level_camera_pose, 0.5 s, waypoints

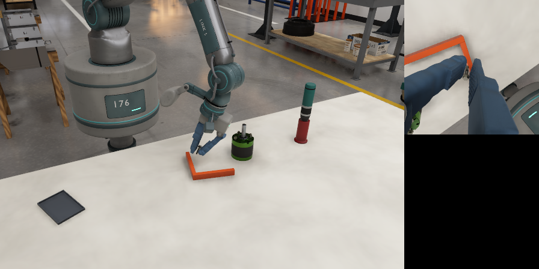R -13 544 853, -32 94 9, -88 -33 35, 10. Base. Camera 635, 0 50 87, 100 -1 0
R497636463468594509412467535010 B500500500

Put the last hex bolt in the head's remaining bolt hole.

R524632474492598519400492502007
